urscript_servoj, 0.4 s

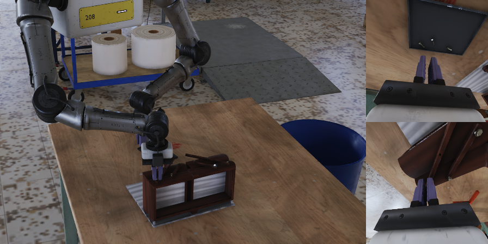R joints 43 17 -71 78 46 -83 85, 496 -63 183, 0 0 -100, 49 87 0, 6. L joints -1 34 -77 108 6 -74 -13, 110 123 62, 0 0 -100, 100 -2 0, 10. Torso joints 583. Base. Camera 1778 -906 1174, -71 52 -46, 58 81 2
servoj([0.7469, 0.2954, -1.2325, 1.3583, 0.7989, -1.4452, 1.4836]) # right
rq_move(239) # right
servoj([-0.0141, 0.5966, -1.3521, 1.8822, 0.1108, -1.2950, -0.2283]) # left
rq_move(228) # left
set_torso([0.583])
set_base([0.000, 0.000, 0.0000])

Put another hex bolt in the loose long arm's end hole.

servoj([0.8251, 0.3274, -1.3673, 1.3618, 0.8939, -1.3707, 0.8705]) # right
rq_move(255) # right
servoj([-0.0139, 0.5961, -1.3520, 1.8798, 0.1109, -1.2934, -0.2287]) # left
set_base([0.000, 0.000, 0.0004])
